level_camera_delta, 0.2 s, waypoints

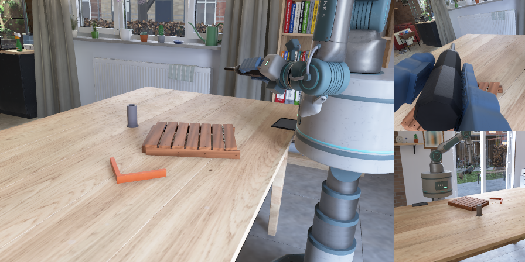R 162 129 900, -41 11 91, 81 51 30, 29. Base. Camera 405, 1 32 95, 100 -3 0

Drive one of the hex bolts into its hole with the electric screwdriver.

R491502513471504512471 B500500500
